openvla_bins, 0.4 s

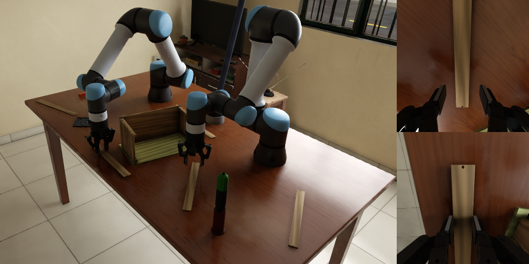R -431 70 1552, -4 87 50, 76 -30 57, 30. L -18 120 1426, -4 87 50, -99 -9 7, 56. Camera 1638, 4 -87 -49

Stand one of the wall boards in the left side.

132 88 105 128 121 124 64 128 128 128 128 128 128 166
